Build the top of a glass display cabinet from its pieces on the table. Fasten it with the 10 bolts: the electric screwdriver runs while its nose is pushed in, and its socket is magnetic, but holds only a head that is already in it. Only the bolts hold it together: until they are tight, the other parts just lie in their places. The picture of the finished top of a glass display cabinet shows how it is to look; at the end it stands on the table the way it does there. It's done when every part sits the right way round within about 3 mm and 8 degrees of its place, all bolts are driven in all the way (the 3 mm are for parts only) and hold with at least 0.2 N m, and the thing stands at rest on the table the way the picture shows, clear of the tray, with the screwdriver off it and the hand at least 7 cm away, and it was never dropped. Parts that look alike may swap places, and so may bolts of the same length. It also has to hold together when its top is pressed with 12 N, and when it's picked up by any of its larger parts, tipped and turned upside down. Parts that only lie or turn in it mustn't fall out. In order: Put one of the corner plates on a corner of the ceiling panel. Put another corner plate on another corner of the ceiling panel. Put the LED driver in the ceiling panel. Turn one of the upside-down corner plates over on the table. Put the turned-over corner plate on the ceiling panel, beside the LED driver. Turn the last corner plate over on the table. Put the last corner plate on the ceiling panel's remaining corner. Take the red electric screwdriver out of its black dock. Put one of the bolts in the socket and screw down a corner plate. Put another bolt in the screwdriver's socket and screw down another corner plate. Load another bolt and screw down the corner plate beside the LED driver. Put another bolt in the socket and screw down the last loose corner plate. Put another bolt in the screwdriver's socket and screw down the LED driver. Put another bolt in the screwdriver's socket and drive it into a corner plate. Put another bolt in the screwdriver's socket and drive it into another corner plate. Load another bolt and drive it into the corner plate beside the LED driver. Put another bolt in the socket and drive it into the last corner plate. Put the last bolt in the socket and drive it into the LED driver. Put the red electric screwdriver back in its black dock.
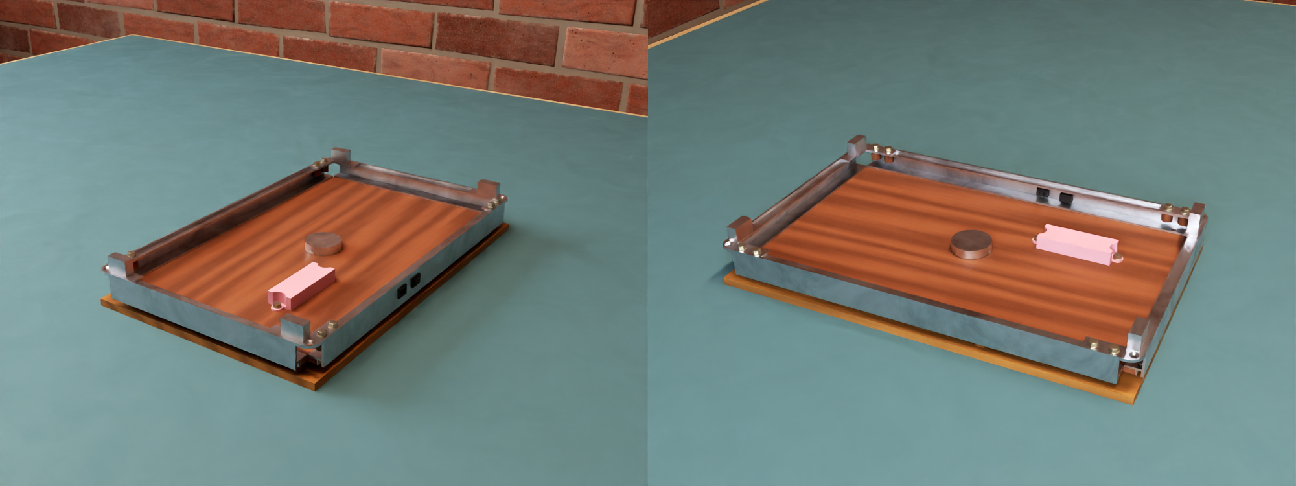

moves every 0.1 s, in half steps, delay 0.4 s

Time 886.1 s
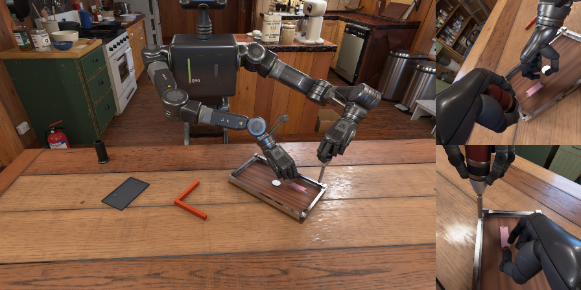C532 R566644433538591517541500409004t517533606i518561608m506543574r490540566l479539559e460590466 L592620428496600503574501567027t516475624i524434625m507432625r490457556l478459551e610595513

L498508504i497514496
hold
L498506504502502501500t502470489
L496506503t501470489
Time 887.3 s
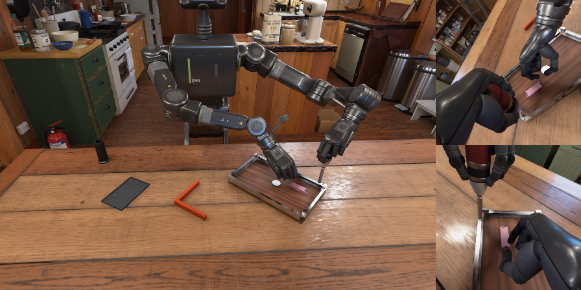C532 R566644433538591517541500409004t517533606i518561608m506543574r490540566l479539559e460590466 L592620428495600504575501567027t516475624i523434625m506432625r490457556l478459551e610596513

hold
L496508503t500470489
hold
hold
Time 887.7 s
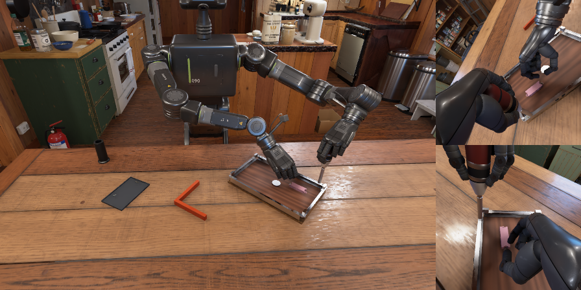C532 R566644433538591517541500409004t517533606i518561608m506543574r490540566l479539559e460590466 L592621428496600504575501566027t516475624i523434625m506432625r490457556l478459551e610596512

L498506504500502500500
hold
L499508502
Lt497470489
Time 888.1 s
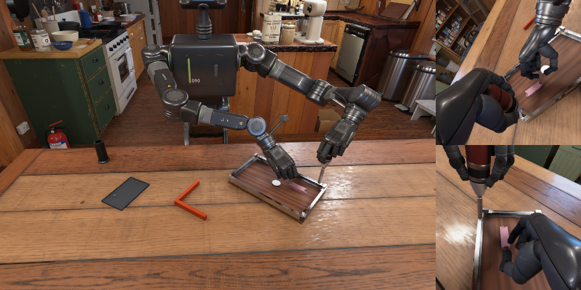C532 R566644433538591517541500409004t517533606i518561608m506543574r490540566l479539559e460590466 L592621428496600504575501566027t516475624i523434625m506432625r490457556l478459551e610596512

L496494503500500500500t490470489i499515495
Lt489470489
Lt495470489
hold
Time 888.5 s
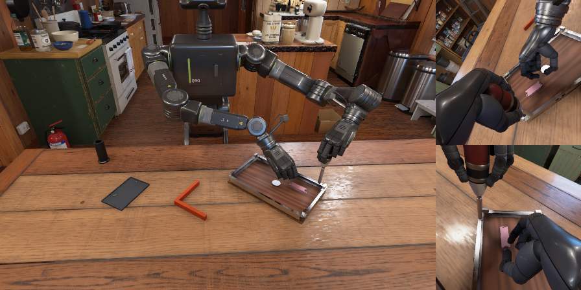C532 R566644433538591517541500409004t517533606i518561608m506543574r490540566l479539559e460590466 L592621427495600503575501566026t524475624i522434626m506434624r490457556l478459551e610596513

Li498513496
L499500502
L502500505496502503500
L505498509493502505500m500516494
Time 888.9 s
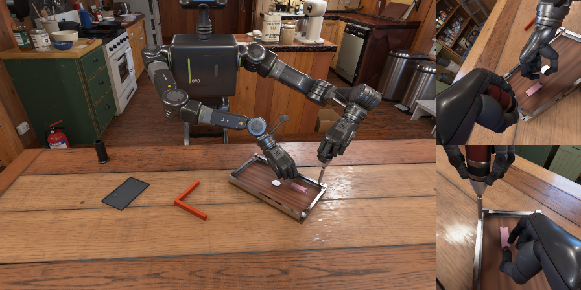C532 R566644433538591517541500409004t517533606i518561608m506543574r490540566l479539559e460590466 L592620428495600503575501566027t515475624i523434625m506432625r490457556l478459551e610595513

L509498513489500508500i499513496
L514498518488500512500
L517500519485500513500
L517500519484500515500
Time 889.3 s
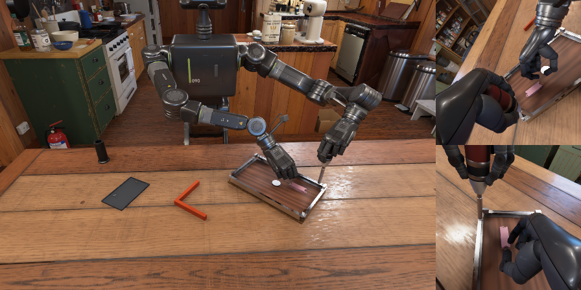C532 R566644433538591517541500409004t517533606i518561608m506543574r490540566l479539559e460590466 L592620428494600503575503566027t515475624i523434625m506432625r490457556l478459551e611596514

L516500519486500515500t500470490
L517500519486500515500
L517500519485500513500
L516500519485500513500t501470489
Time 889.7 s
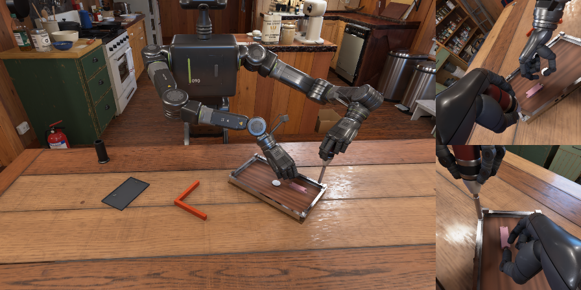C532 R566644433538591517541500409004t517533606i518561608m506543574r490540566l479539559e460590466 L595620430487599496575513565027t514475624i524435625m508431625r490457556l478459551e612596519

L513498515487500514500
L512496512488500512500
L506488510
L504478506t502470489
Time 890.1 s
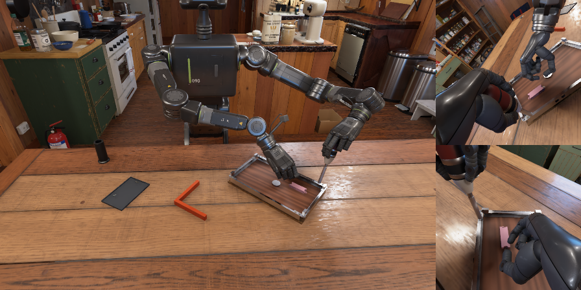C532 R566644433538591517541500409004t517533606i518561608m506543574r490540566l479539559e460590466 L598621433477596486573527563027t514475624i524435625m508431625r490457556l478459551e614598526

L500462504
L499454502e510480498
L496448503t503470489
L496444503
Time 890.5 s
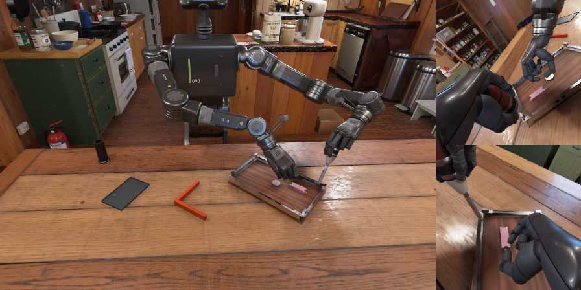C532 R566644433538591517541500409004t517533606i518561608m506543574r490540566l479539559e460590465 L600621436469593479570537561027t514475624i524435625m508431625r490457556l478459551e613600530

L496454503
L496478503t504470489m498517493
hold
hold
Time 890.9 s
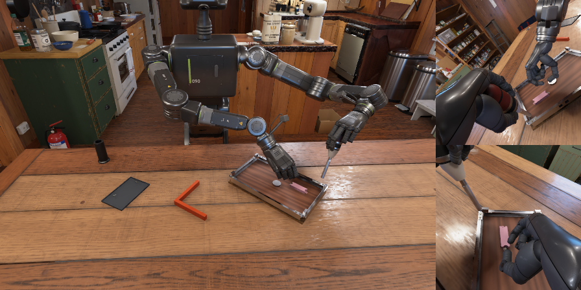C532 R566645433538591517541500409004t517533606i518561608m506543574r490540566l479539559e460590465 L601614436470593479570537561027t513475624i524435625m508431625r490457556l478459551e615597530

hold
hold
hold
hold
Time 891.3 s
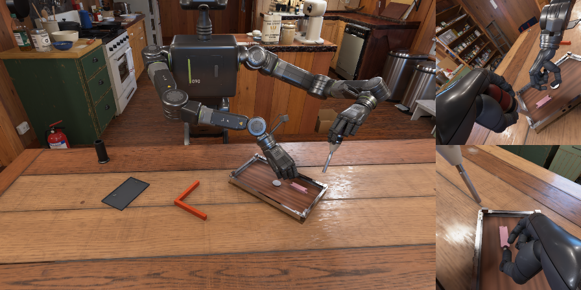C532 R566644433538591517541500409004t517533606i518561608m506543574r490540566l479539559e460590465 L600609436470593479570537561027t514475624i524435625m507431625r490457556l478459551e616595529

Lt504470489
hold
hold
hold
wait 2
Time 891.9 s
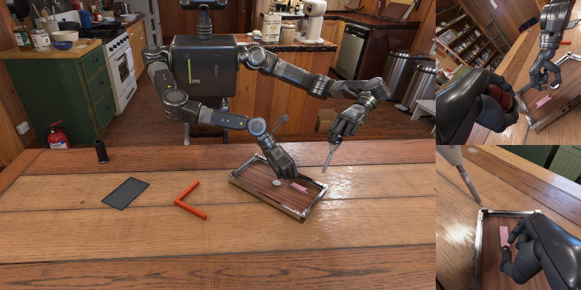C532 R566644433538591517541500409004t517533606i518561608m506543574r490540566l479539559e460590465 L600609436470593479570537561027t515475624i524435625m507431625r490457556l478459551e616595529

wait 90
L484494492502500496500
L463496476505500494500
L438494457511500490500
L421492442515500487500
L409490434517500484500
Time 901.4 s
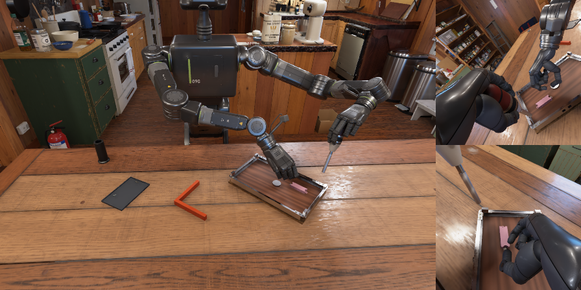C532 R566644433538591517541500409004t517533606i518561608m506543574r490540566l479539559e460590465 L600609435470593479570536561027t515475624i524435625m506432625r490457556l478459551e615595529

L406492433517500484500
L407494435517500484500
L409496436517500484500
L419504443514500485500
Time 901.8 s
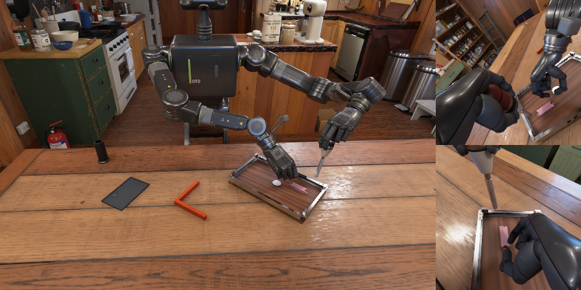C532 R566644433538591517541500409004t517533606i518561608m506543574r490540566l479539559e460590465 L586609425478597489573524564027t515475624i524435625m506431625r490457556l478459551e611596515

L432514452511500487500
L457530470507500490500
L476544486
L491552500501500498500
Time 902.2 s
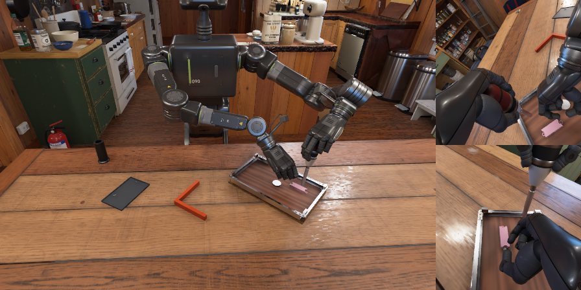C532 R566644433538591517541500409004t517533606i518561608m506543574r490540566l479539559e460590465 L571609413488599500575510565027t515475624i524435625m506431625r490457556l478459551e604595500

L496548505t502470489
L498530504
hold
hold
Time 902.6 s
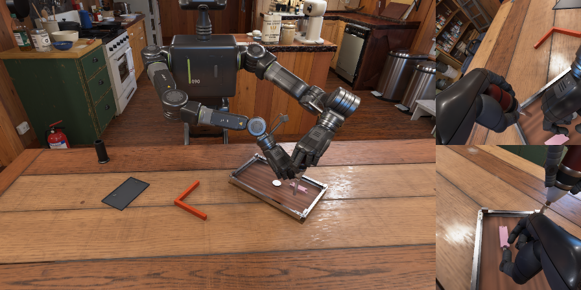C532 R566644433538591517541500409004t517533606i518561608m506543574r490540566l479539559e460590465 L563617408493600505575502566027t515475624i524435625m506431625r490457556l478459551e596595491

hold
hold
L498496504
L496500503
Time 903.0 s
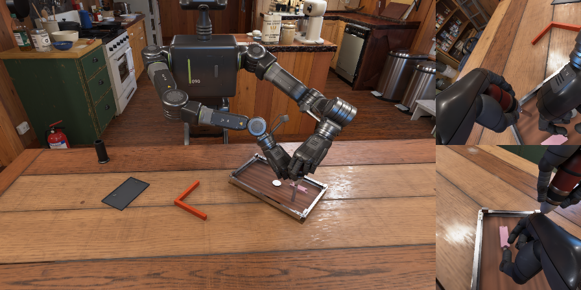C532 R566644433538591517541500409004t517533606i518561608m506543574r490540566l479539559e460590465 L563623408493600504576502565027t515475624i524435625m506431625r490457556l478459551e596598492

L497502501
L497504501
L498506504
L498506504
L499494502m499517493
hold
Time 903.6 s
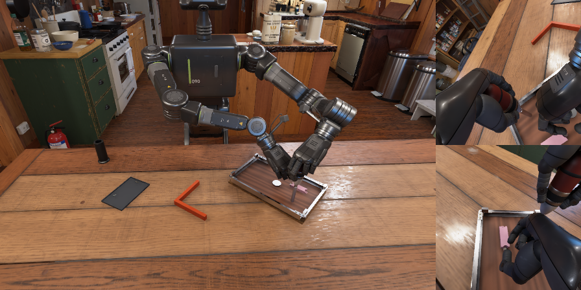C532 R566644433538591517541500409004t517533606i518561608m506543574r490540566l479539559e460590465 L563623408493600504576502565027t515475624i524435625m506431625r490457556l478459551e596599493

hold
hold
hold
hold
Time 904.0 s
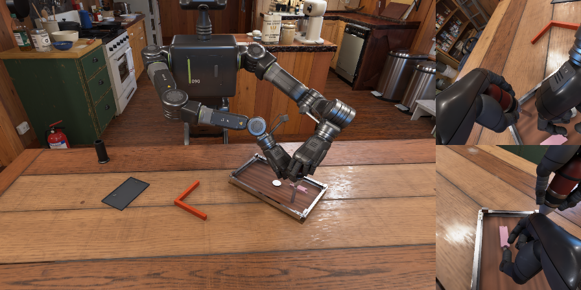C532 R566644433538591517541500409004t517533606i518561608m506543574r490540566l479539559e460590465 L563624408493600504576502565027t515475624i524435625m506431625r490457556l478459551e596599493

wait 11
L496496503
L496498503t501474492i498511497m500515494
Lt500489498i499505499m500506498
Lt500501500i500499500m500499500
Lt500501500i500499500
L499498502t500501500i500498500m500498500
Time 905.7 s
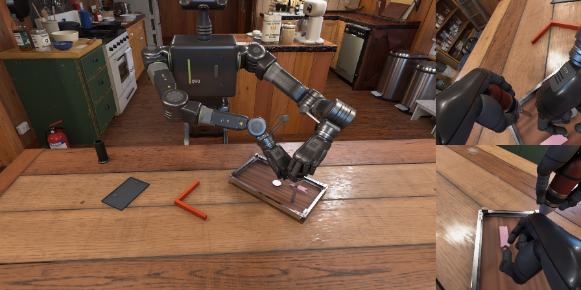C532 R566644433538591517541500409004t517533606i518561608m506543574r490540566l479539559e460590465 L563624408493600504576502565027t515475624i524435625m506432625r490457556l478459551e596599493

Lt500501500i500498500m500498500
Lt500502500i500498500m500498500
L497496501496500494500
L496496498491500487500t500498500m500502500r500503508l501502506
L496496498493500488500t500496500i500502500r500503510l501502509
Lt500490499i499504499m500504499r500502507l501502506
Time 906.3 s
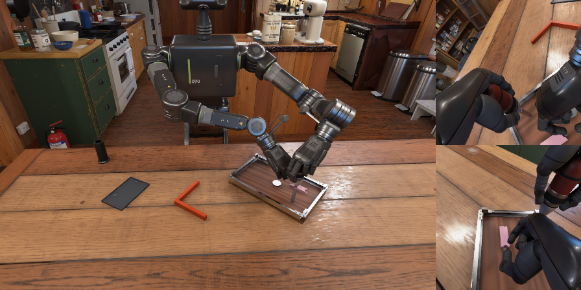C532 R566644433538591517541500409004t517533606i518561608m506543574r490540566l479539559e460590465 L563624408493600504576502565033t515478624i524432626m506429625r490457556l478459551e596599493

Lt501487497i499508498m500505498r500499499l500499500
Lt500491498r500500497l501500497
L499498502498500499500t500493499m500504499r500500497
Lt500494499i500506499r500500497l501499498
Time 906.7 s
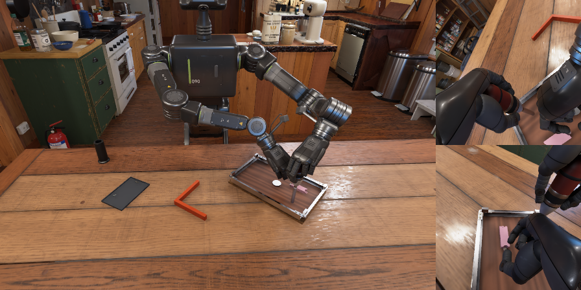C532 R566644433538591517541500409004t517533606i518561608m506543574r490540566l479539559e460590465 L563624407499600501576500565033t515478624i524430626m506429625r490460562l479460556e596599493

Lm500502500l500500498
Lt500494499i499504500m500501500r500499497
L497500501t500495499i499503499l500499499
Lt500497500r500499500l500499500
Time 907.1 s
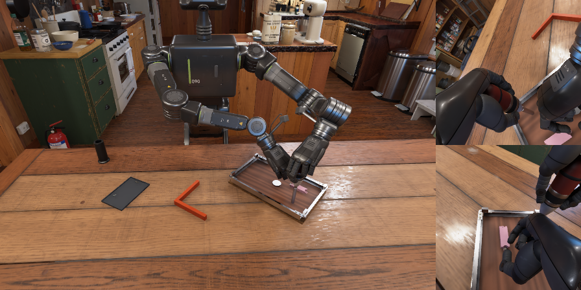C532 R566644433538591517541500409004t517533606i518561608m506543574r490540566l479539559e460590465 L563624407500600500576500565030t515476624i524432625m506430625r490459562l479460555e596599493

L496502503m501500500r500500502l500500501
Lt500497500i500502500l500501502
Lr500501503l500501502
L499502502t500497499l500500502
Lm499500500
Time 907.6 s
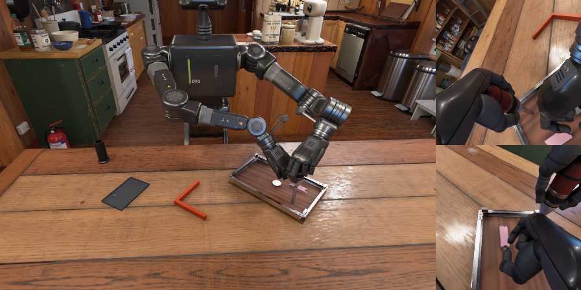C532 R566644433538591517541500409004t517533606i518561608m506543574r490540566l479539559e460590465 L563624407500600500576500565031t515477624i524432625m506430625r490459559l479459553e596599493

Lt500493498i499505499m499503499r500500502l500500502
Lt502481495i498511497m499508497r499500500l501500500
Lt503468490i497517495m499515495r500499498l500500498
Lt504463485i497520493m499517493r500500497
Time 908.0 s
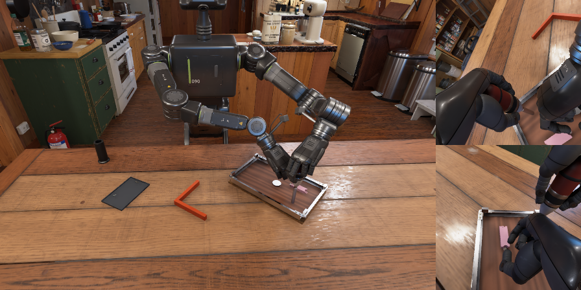C532 R566644433538591517541500409004t517533606i518561608m506543574r490540566l479539559e460590465 L563624407500600500576500566031t515477624i524432626m506430625r490459562l478460556e597599493

L499502502r500500497l500500498
Li498520493r500500497l501499498
Ll501499498
L497502501r500499497l500499498
Lm501517494l500499498
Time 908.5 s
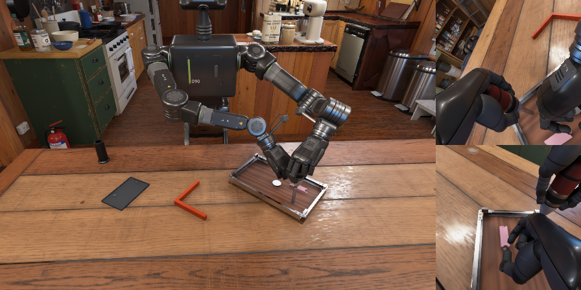C532 R566644433538591517541500409004t517533606i518561608m506543574r490540566l479539559e460590465 L563624407500600500576500565027t516475624i524433625m505431624r490459561l478460555e597599493

L496502503
Li496520493r500499499
hold
hold
hold
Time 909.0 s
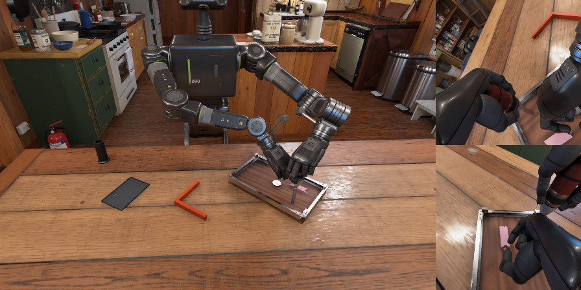C532 R566644433538591517541500409004t517533606i518561608m506543574r490540566l479539559e460590465 L563625407500600500576500566027t516474624i525433625m505431624r490458557l478459552e596599493

Lr499499499
Lt503465486
hold
Le480524495
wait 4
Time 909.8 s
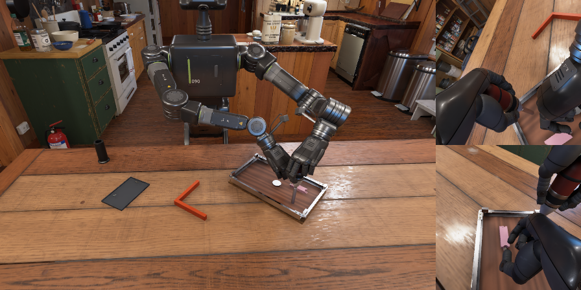C532 R566644433538591517541500409004t517533606i518561608m506543574r490540566l479539559e460590465 L563625407500600500576500566027t516474624i525433625m507431625r489457556l478458551e596599493

Lt503466486
Lm499516493
Lm499516494
hold
Lt503465486m499517494
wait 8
Lt503472490i497516495m500513495
Lt501489498i499506499m500505499
Lt500501500i500499500m500499500
Lt500501500i500499500
Lt500501500i500498500m500498500
Lt500501500i500498500m500498500
L499502502t500502500i500497500m500497500
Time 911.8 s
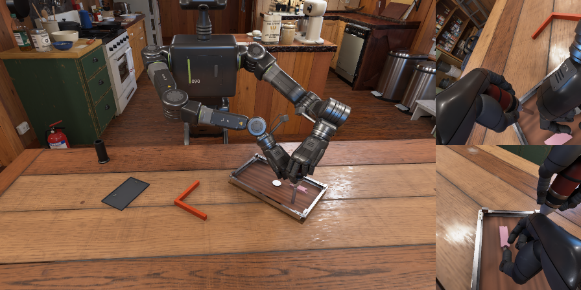C532 R566644433538591517541500409004t517533606i518561608m506543574r490540566l479539559e460590465 L563625407500600500576500565028t516475624i525433625m506431625r489457556l478458551e594602493

L501502498m500498500
L500504496503500499500t499498500i499501500m500502500r501503510l501503508
L500504496t500497500i499503500m500502500
Lt500489498i499507499m500505499r500502507l500502506
Lt501484496i499509498m500506498r500499498l500499499
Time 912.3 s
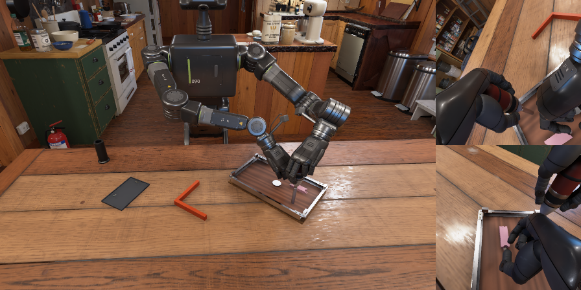C532 R566644433538591517541500409004t517533606i518561608m506543574r490540566l479539559e460590465 L563625407500600500576500565034t516478624i525430626m506428625r489457556l478458551e594602493

Lt501486497i499507498r500500497l501500497
Li499507498r500500497l501499497
Lt500489498i499506499r500500497l500500498
Lt500490498m500503500l500500498
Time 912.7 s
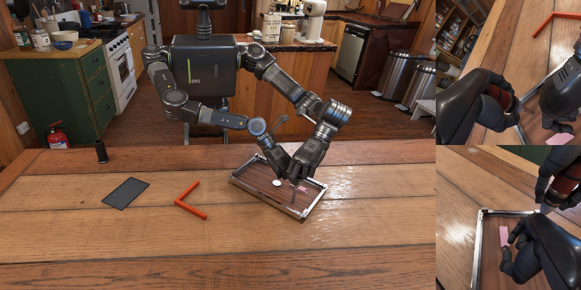C532 R566644433538591517541500409004t517533606i518561608m506543574r490540566l479539559e460590465 L564625406500600501576499565032t515477624i524431626m506429625r490460565l479461559e593602492

Lt500491498i499505499m500502500r500500497l500500498
Lt500492499i499504499r500499497l500499498
Lt500495499i499503499m500501500
Lm500500499
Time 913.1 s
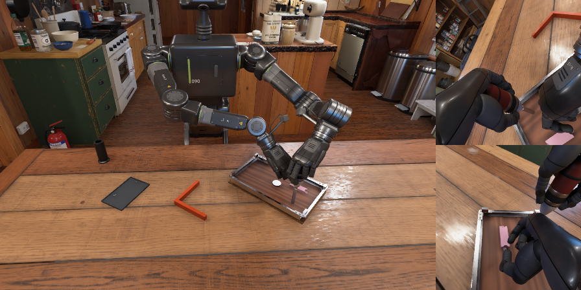C532 R566644433538591517541500409004t517533606i518561608m506543574r490540566l479539559e460590465 L564625406500600501576499565030t516476624i524432625m506431624r490460561l479460555e593602492

Lt500496500i500503500r500499501
Lr500500502l500500501
Lt500493499i500504499m500501500
Lt500494499r499500500
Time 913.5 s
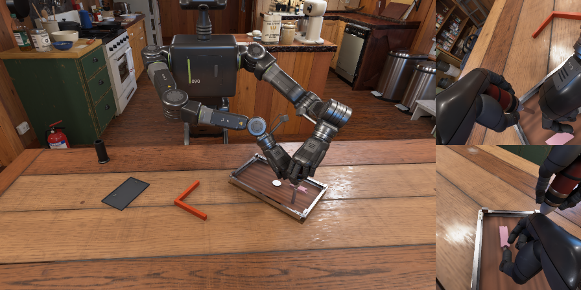C532 R566644433538591517541500409004t517533606i518561608m506543574r490540566l479539559e460590465 L564625406500600501576499565031t516477624i524431625m506430625r490459558l479459553e593602491

L499504502t500496499i499503499
Li499502499m501500500r500500501l500500501
Lt500491498i499505499m500502500
Lt501479494i498511497m500508498
Lt503467488i498517495m499514495r500500499l501500500
Lt503463485i497519494m499516494r500499498l500499498
Lt503463485i497520494m500516494r500499497
Li497519494l500499498
Lr500499498l500500498
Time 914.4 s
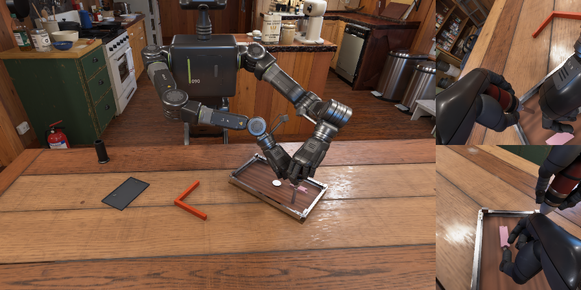C532 R566644433538591517541500409004t517533606i518561608m506543574r490540566l479539559e460590465 L564625406500600501576499565029t516475624i524432625m506431625r490459560l478459554e593602492

hold
Ll500500499
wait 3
Lr500500499
Le489514499
hold
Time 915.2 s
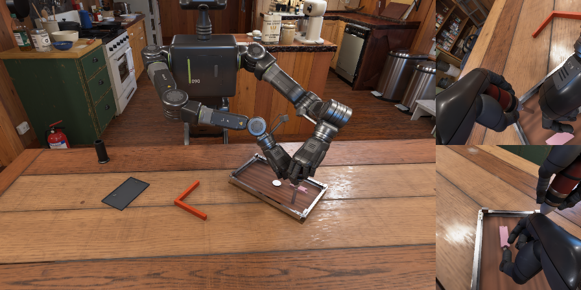C532 R566644433538591517541500409004t517533606i518561608m506543574r490540566l479539559e460590465 L564625406500600501576499565027t516474624i524433625m506432625r490457557l478458551e593602492

hold
hold
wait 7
Lm499516494
hold
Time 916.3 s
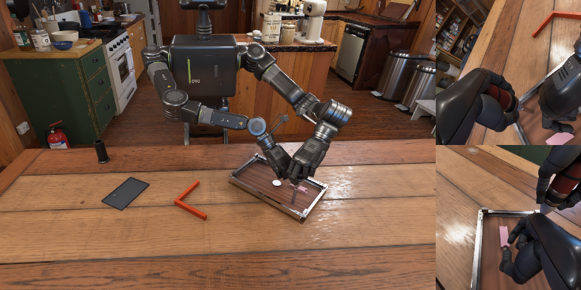C532 R566644433538591517541500409004t517533606i518561608m506543574r490540566l479539559e460590465 L564625406500600501576499565027t515474624i524433625m506432625r490457556l478458551e592603491

L496490503
L496470503
L499444502
L501418503
L498414504
L496422503
L497438501m500515494
L497452501
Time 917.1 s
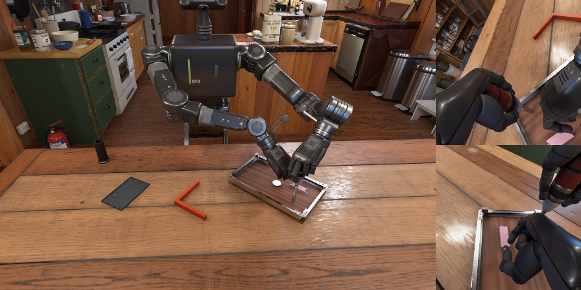C532 R566645433538591518541500409004t517533606i518561608m506543574r490540566l479539559e460590465 L564621406500600501576499565027t515474624i524433625m505432625r490457556l478458551e592601490

L496468503
hold
L496492503
Lt504465486
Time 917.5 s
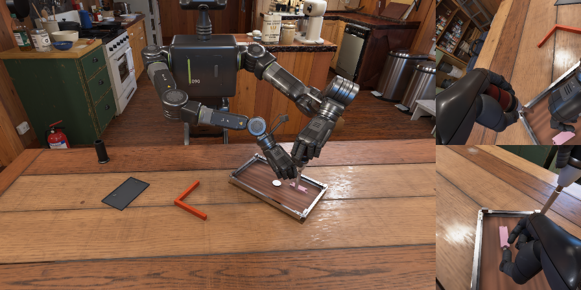C532 R566644433538591517541500409004t517533606i518561608m506543574r490540566l479539559e460590465 L564607406500600501576499565027t515474624i524433625m505432625r490457556l478458551e592595486

hold
hold
hold
hold
hold
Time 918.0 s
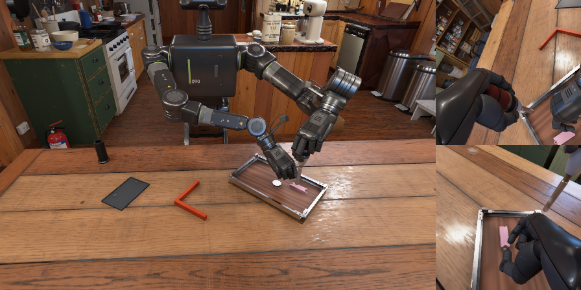C532 R566644433538591517541500409004t517533606i518561608m506543574r490540566l479539559e460590465 L564603406500600501576499565027t515474624i524433625m505432625r490457556l478458551e592593485

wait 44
R495484502
R492466503498498504500
R479464499495490511500
R461478493489482519500
R447492486486476524500
R444498487487474527500e478488490
R443498488486474529500
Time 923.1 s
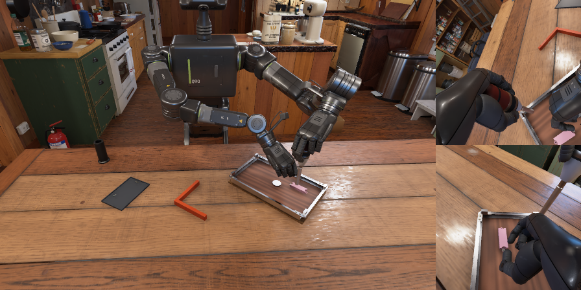C532 R565641433537591517542500409004t517533606i518561608m506543574r490540566l479539559e459589465 L564603406500600501576499565027t515474624i524433625m505432625r490457556l478458551e592593485

R443500488486474529500
R444498487484474528500
R446500487486472529500e484490492
R443500488488472530500e482502496
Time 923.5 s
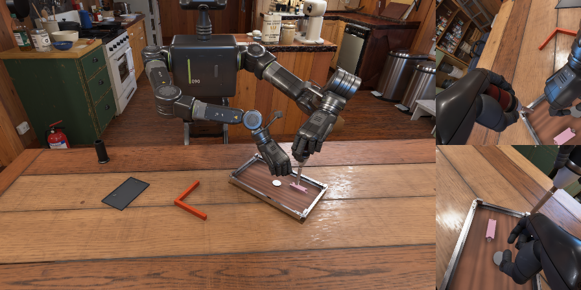C532 R554640430518597513556501417004t517533606i518561608m506543574r490540566l479539559e455584462 L564603406500600501576499565027t515474624i524433625m505432625r490457556l478458551e592593485

R443500490489472528500
R442498492492472527500
R440500491493470528500
R440500491493470528500
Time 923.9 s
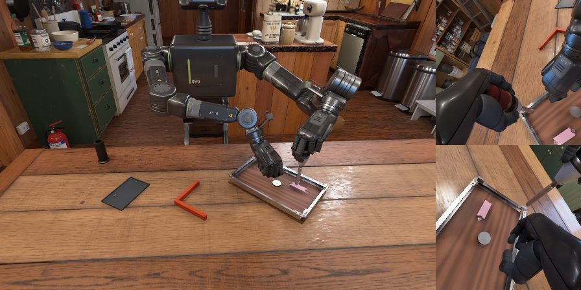C532 R541640426494600503571506430004t517533606i518561608m506543574r490540566l479539559e450582459 L564603406500600501576499565027t515474624i524433625m505432625r490457556l478458551e592593485

R438500490493470528500e479500497
R437500492493470528500
R439502493495470529500
R440504491495470529500
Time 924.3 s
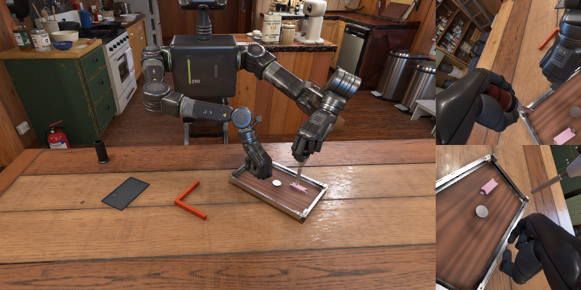C532 R531641424478598496580516443004t517533606i518561608m506543574r490540566l479539559e446580458 L564603406500600501576499565027t515474624i524433625m505432625r490457556l478458551e592593485

R440504491496470527500
R439504493499470526500
R440502496501468525500
R440502496503468526500
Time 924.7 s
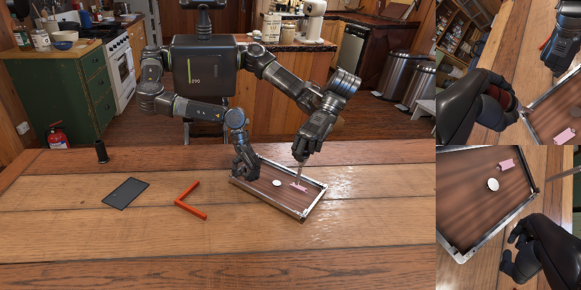C532 R518641421462591485586530459004t517533606i518561608m506543574r490540566l479539559e441579457 L564603406500600501576499565027t515474624i524433625m505432625r490457556l478458551e592593486

R440500496503468526500
R440500496503468526500
R442500497503468526500
R443500499504468524500
